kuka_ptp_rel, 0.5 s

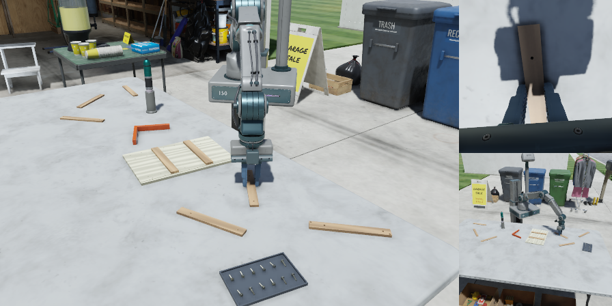R joints -10 64 1 66 -1 50 -2, 701 117 14, 0 1 -100, -22 98 1, 22. Torso joints 513. Base. Camera 1607 221 556, -88 -16 -44, -18 98 0

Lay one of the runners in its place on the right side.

PTP_REL {A1 3.38, A2 -5.77, A3 0.78, A4 3.50, A5 -0.80, A6 2.74, A7 -4.96}
GRIP(0.0)
